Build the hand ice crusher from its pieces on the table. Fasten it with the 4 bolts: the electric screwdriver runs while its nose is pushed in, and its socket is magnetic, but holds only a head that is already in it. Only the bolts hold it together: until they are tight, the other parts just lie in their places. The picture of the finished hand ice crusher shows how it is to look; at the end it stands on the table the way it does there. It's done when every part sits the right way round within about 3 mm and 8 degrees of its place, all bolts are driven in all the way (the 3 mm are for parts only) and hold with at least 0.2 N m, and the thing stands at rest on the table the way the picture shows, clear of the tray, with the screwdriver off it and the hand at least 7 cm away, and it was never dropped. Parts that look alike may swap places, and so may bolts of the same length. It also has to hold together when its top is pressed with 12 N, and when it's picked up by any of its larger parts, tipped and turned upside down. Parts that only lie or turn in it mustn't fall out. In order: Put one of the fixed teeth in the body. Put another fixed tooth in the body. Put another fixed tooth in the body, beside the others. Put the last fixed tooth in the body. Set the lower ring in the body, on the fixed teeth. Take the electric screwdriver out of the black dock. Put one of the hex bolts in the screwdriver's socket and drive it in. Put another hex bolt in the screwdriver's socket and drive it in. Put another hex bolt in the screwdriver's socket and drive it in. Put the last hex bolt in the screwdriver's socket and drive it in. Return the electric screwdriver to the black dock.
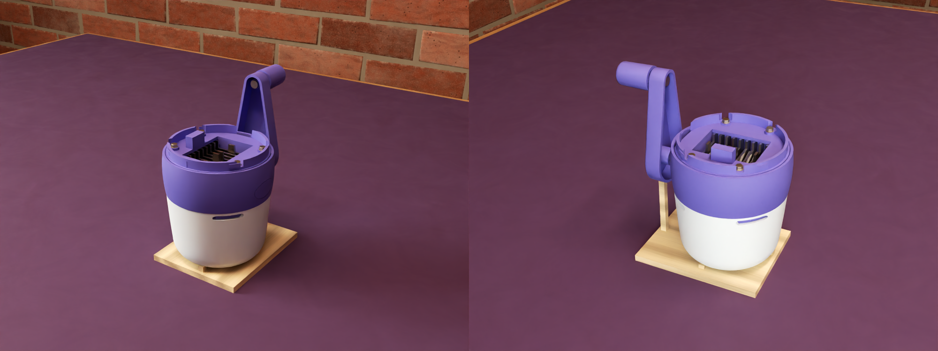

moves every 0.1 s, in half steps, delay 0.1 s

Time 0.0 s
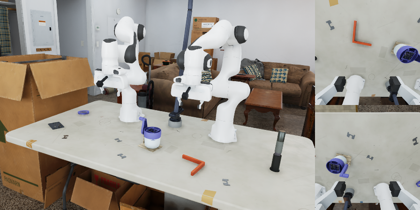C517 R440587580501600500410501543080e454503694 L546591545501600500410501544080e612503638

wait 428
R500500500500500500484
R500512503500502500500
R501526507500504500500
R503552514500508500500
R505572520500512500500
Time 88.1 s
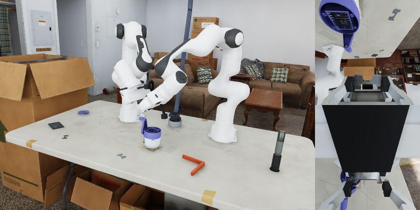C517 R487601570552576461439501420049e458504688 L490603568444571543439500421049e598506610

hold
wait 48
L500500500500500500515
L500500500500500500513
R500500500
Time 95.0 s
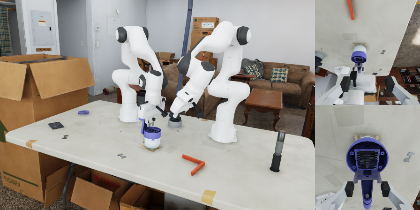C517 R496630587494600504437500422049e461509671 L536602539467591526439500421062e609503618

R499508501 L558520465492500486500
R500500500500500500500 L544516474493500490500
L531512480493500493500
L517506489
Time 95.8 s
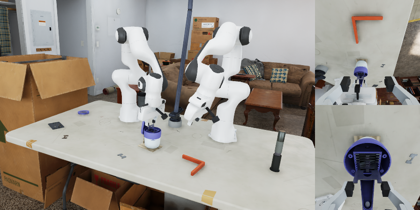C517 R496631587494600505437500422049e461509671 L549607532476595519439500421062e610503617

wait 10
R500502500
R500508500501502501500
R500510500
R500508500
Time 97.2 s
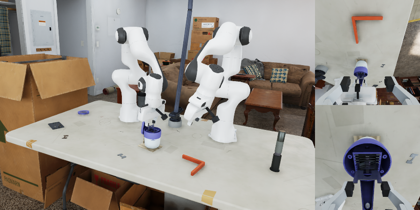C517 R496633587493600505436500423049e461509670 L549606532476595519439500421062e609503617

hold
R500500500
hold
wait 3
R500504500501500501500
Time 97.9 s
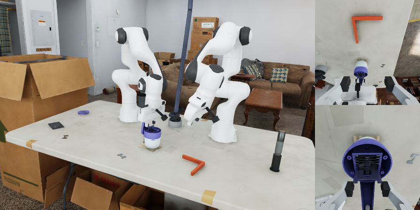C517 R496633587493600505437500423049e461509669 L549606532476595519439500421062e609503617

R500506500
R500508500
R500508500
R500508500
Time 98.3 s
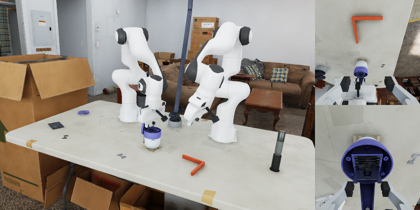C517 R496634587493600506437500423049e461510668 L549606532476595519439500421062e609503617

R499508499
R499508499500500497500
R499510499
R499512499
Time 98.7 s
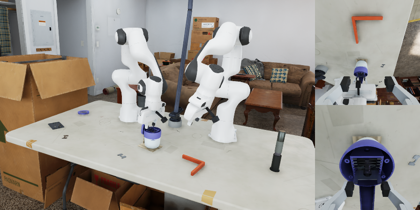C517 R496636587494600506437501423049e461511667 L549606532476595519439500421062e610503617

R500512500
R500510500
R500508500497500500500
R499508501494500500500
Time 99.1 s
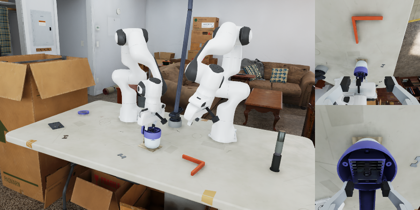C517 R496638587494600506437500423049e461511665 L549606532476595519439500421062e609503617

R499508501
hold
hold
R500502500
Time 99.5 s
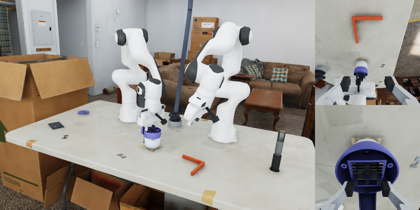C517 R496639587494600504437499423049e461511665 L549606532476595519439500421062e609503617

hold
R500500500e492500497
R500500500500500500514
R500500500500500500505
hold
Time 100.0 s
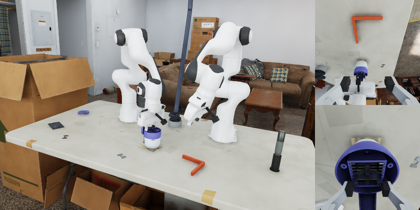C517 R496640587494600503436499423057e460512665 L549606532476595519439500421062e610503617

hold
hold
hold
R500498500
R500486500
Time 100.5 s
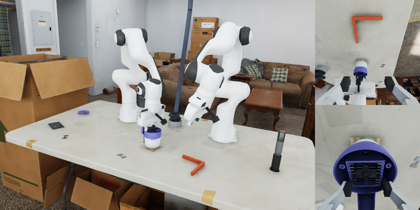C517 R496640587494600503436499423054e460512665 L549606532476595519439500421062e610503617

R500472500
R500458500
R500454500
R500460500
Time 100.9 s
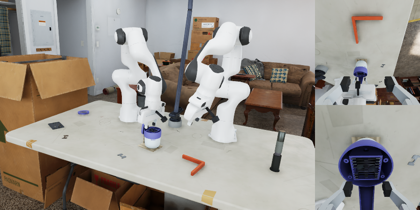C517 R496633587494600503436499423054e460509671 L549606532476595519439500421062e609503617

R500474500
R499488499
hold
hold
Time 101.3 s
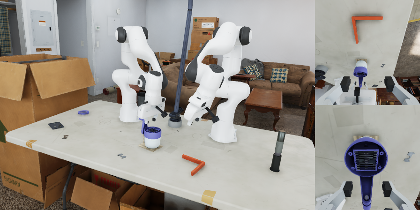C517 R496628587494600503436499423054e461508673 L549606532476595519439500421062e609503617

R500500500
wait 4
R500508500
R500520500
R501530501
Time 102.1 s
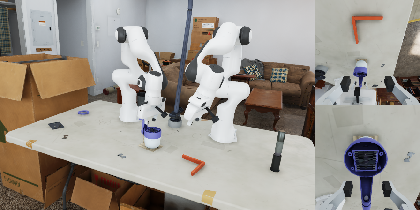C517 R496630587494600504436499423054e460508672 L549606532476595519439500421062e610503617

R501534501499500499500
R500530500
R500526500499500499460
R500516500500500500460
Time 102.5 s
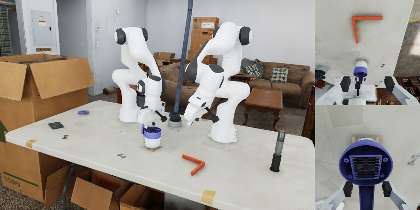C517 R496636587495600503436499423054e460510667 L549606532476595519439500421062e610503617

R500508500500500500460
R500500500500500500466
hold
R500500500
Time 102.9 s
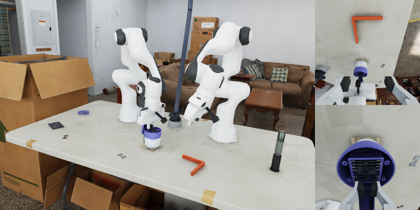C517 R496637587494600503436499423005e460511667 L549606532476595519439500421062e609503617

hold
R500504500
R500506500
R500508500
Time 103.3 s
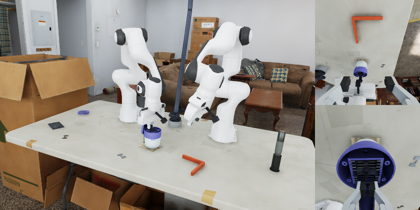C517 R496638587494600503436499423005e460511666 L549606532476595519439500421062e609503617

R500508500
R500506500
R500504500
hold
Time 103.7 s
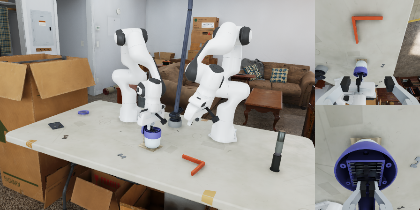C517 R496639587494600503436499423005e460511665 L549606532476595519439500421062e609503617

hold
hold
R500500500500500500510
hold
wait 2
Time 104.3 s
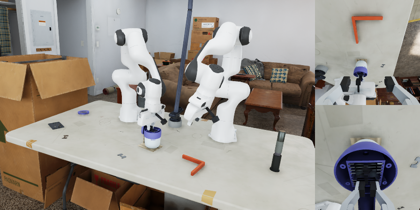C517 R496639587494600503436499423015e460511665 L549606532476595519439500421062e609503617

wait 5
R500500500500500500494
hold
hold
hold
R500498500
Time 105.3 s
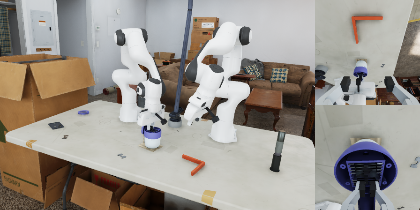C517 R496639587494600503436499423007e460511665 L549606532476595519439500421062e609503617

R500486500
R500472500
R500462500
R500460500
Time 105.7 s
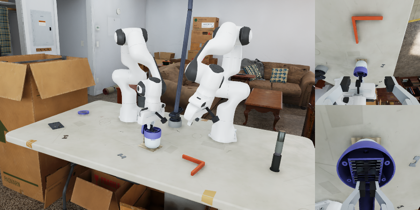C517 R496636587494600503436499423007e460510669 L549606532476595519439500421062e609503617

R500462500
R500468500500500500540
R500482500500500500540
R500494500500500500540
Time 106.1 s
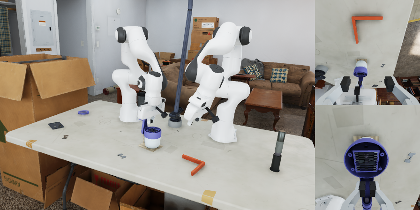C517 R496628587495600503436499423023e461508674 L549606532476595519439500421062e609503617

R500500500500500500531
hold
hold
hold
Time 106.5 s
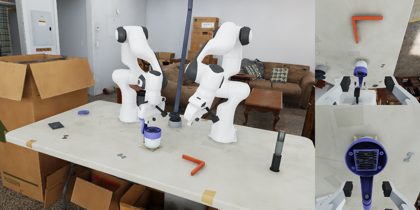C517 R496628587495600503436499423054e461508674 L549606532476595519439500421062e609503617

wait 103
R500498500
R500486500500508500500
R499472499500518500500
R492460491497532500500
R482458484497544500510
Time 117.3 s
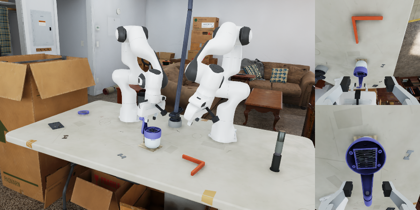C517 R496624587495600503430499429054e461507677 L549606532476595519439500421062e609503617

R466472471497554500500
R454492459499558499500
R442516450499558499500
R437532444496556499500
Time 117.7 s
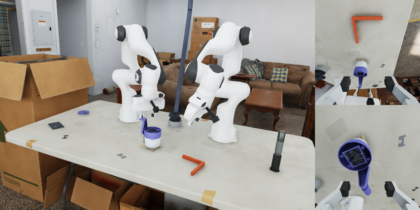C517 R488620580496600503408498462064e459507674 L549606532476595519439500421062e610503617

R434542444496554499500
R434542441497552500500
R434542441497554500500
R437546444497554500500
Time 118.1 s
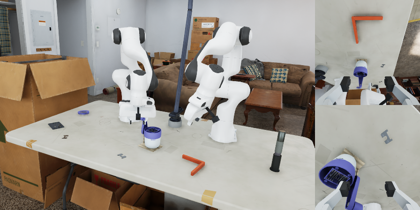C517 R474628568498600502400498502064e454513662 L549606532476595519439500421062e609503617

R442554450496556499500
R450564454497558497500
R462574464497560497500
R473580473497558500500
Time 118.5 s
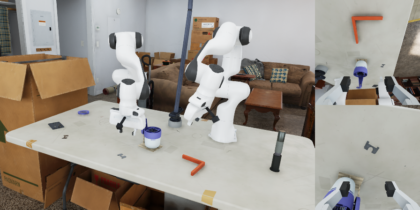C517 R463640558500600501410499543064e452521650 L549606532476595519439500421062e610503617

R486578486497548500500
R494568494497538500500
R499550499497528500500
R503534500497518500500
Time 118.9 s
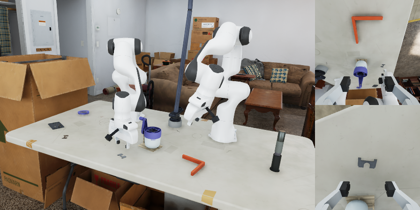C517 R460655556500600501430500571064e453528642 L549606532476595519439500421062e609503617

R500518500500510500500
hold
hold
hold
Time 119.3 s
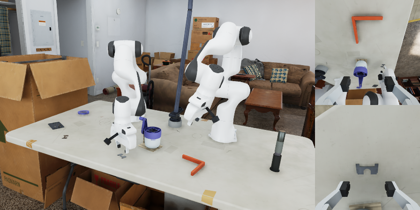C517 R460658556501600500435500576064e453530641 L549606532476595519439500421062e610503617

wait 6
R500502500
R500512500
R500524500
R500530500
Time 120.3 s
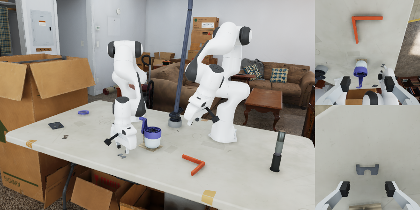C517 R460661556501600500435500576064e453531640 L549606532476595519439500421062e610503617

R501528499497500500500
R501524499
R500518500
R499510501
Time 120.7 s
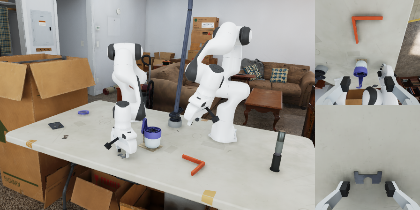C517 R460666556501600499435501576064e453534638 L549606532476595519439500421062e609503617

R500502500500500500500
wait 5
R499504499
R499506499500500500476
hold
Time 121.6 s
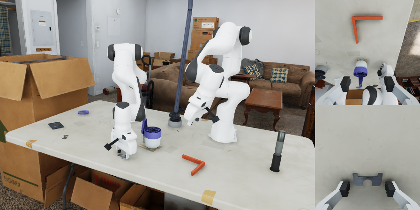C517 R460667555501600500435501576064e453535637 L549606532476595519439500421062e609503617

hold
hold
hold
hold
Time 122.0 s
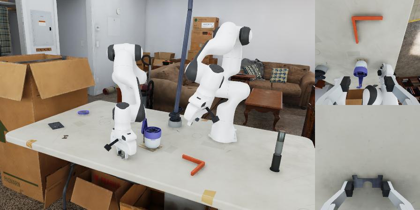C517 R460667555501600500435501576049e453535637 L549606532476595519439500421062e609503617

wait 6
Re511500500
hold
hold
hold
hold
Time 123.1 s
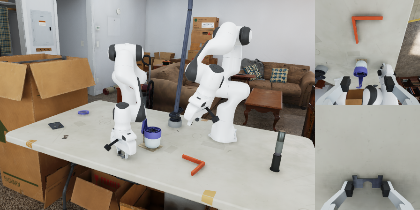C517 R460667555501600500435501576049e455535637 L549606532476595519439500421062e609503617

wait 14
L497500503499504501500
L491496506499512504500
L484492510494524508500
L476488515491536514500
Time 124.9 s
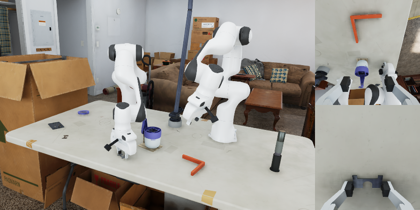C517 R460667555501600500435501576049e455535637 L546605533474595519429495430062e610503618

L470484521490546518500
L467482524487552521500
R500494500 L466482525484554521500
R500480500 L464482527484554521500
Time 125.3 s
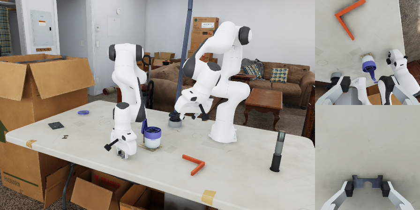C517 R460667555501600500435501576049e455535637 L540602538468592521412479458062e610503620

R500460500497492497500 L464482524483554522500
R501440499496478493500 L464480524481554524500
R500424500493466487500 L464480524481552524500
R503412500489454483500 L464480524481552524500
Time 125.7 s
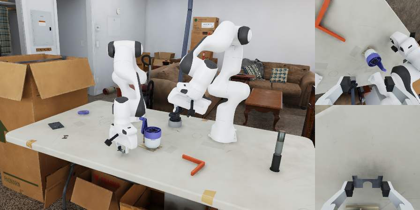C517 R460656555505600496425506565049e451528643 L533598543462589523408461499062e611502623

R503408503487446481500 L464482524480552522500
R506410511485444481500 L466482525479552524500
R507416521482446481500 L466480525477550525500
R511420531480446483500 L464480524477550525500
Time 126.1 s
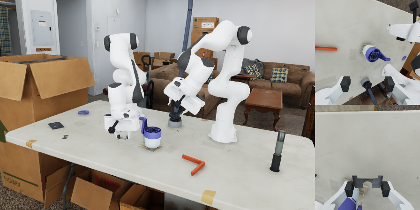C517 R461635558523597489406525524049e444518655 L525594549454585525427448544062e612502624

R517424540479446484500 L464480524474550525500
R522426551475446486500 L466482522474548525500
R525432557472448486500 L464482524474548525500
R529434555470448487500 L466484522473546527500
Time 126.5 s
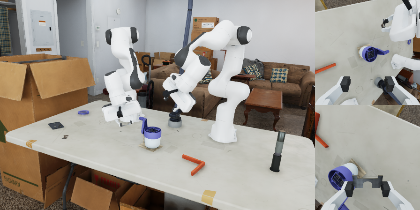C517 R465621567536592482407534486049e447508672 L518591553449582527455448572062e613502625

R535432553470448490500 L466488522470546527500
R543430547469450491500 L466494522470546527500
R551436534466452491500 L466504522470546527500
R558446513463452491500 L467512518470544527500
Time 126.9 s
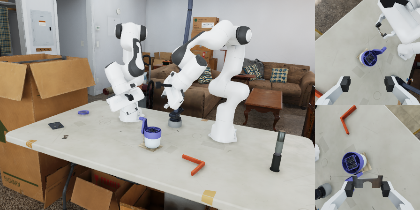C517 R474608576549584476421531446049e461504688 L511589558443577528493461592062e612502624

R565460492460454491500 L469518517469542528500
R565476472460456491500 L469524517467542527500
R561492462462462493500 L472528514469538525500
R551502458465468493500 L474524511474534522500
